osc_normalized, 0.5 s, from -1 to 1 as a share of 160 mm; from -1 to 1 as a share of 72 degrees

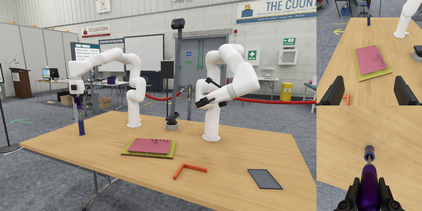R 409 -579 273, -2 -1 -100, -41 91 0, 32. L 399 331 330, 0 -90 -43, -100 0 0, 80. Camera 1371 569 547, -87 -44 -23, -45 89 -1

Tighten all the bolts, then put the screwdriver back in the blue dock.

[-0.010, 0.005, -0.325, 0.000, 0.000, 0.000, 1.00, 0.000, 0.000, 0.000, 0.000, 0.000, 0.000, -0.81]
